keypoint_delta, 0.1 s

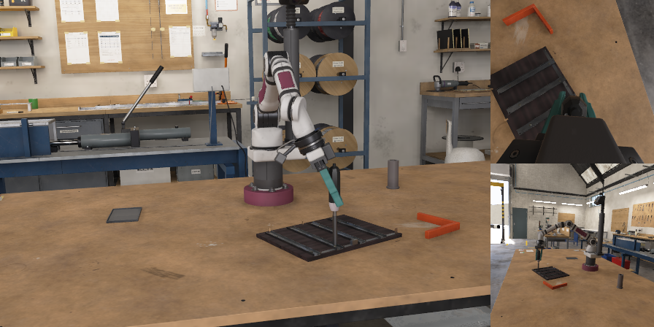R 213 316 1218, 42 91 -4, -10 0 -99, 27. Camera 447, -1 18 98, 100 3 0

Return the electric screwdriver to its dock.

R500498500497501474503501526
